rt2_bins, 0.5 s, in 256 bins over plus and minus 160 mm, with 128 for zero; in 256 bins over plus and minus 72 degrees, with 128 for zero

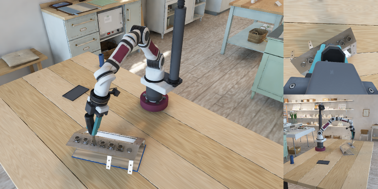R 517 115 234, 23 -19 -95, -9 -98 18, 28. Camera 838 678 850, -59 -55 -59, -68 73 0

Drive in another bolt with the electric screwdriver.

0 125 125 128 131 126 128 255
